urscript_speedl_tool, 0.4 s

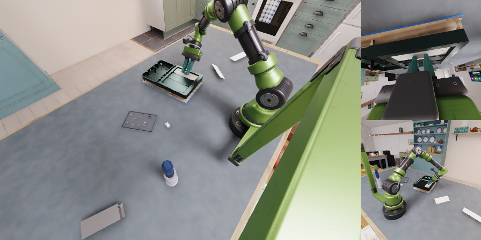R 30 462 630, -35 77 -54, 84 0 -54, 17. Camera 533, 0 84 55, 100 0 0

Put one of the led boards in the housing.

speedl(in_tool([0.006, -0.002, 0.004, -0.01, -0.01, 0.01]), a=5)
rq_move(167)
